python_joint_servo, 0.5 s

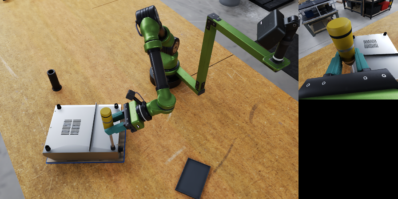R joints -24 34 38 98 -121 98 -86, 447 262 220, 83 -39 -41, -43 -90 0, 36. Camera 634 804 997, -36 -55 -75, -83 56 -1
arm.servo_j([-0.415, 0.594, 0.666, 1.719, -2.110, 1.715, -1.509])
arm.gripper.move(0.036)

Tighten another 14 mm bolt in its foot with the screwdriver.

arm.servo_j([-0.412, 0.596, 0.664, 1.719, -2.113, 1.711, -1.507])
arm.gripper.move(0.026)
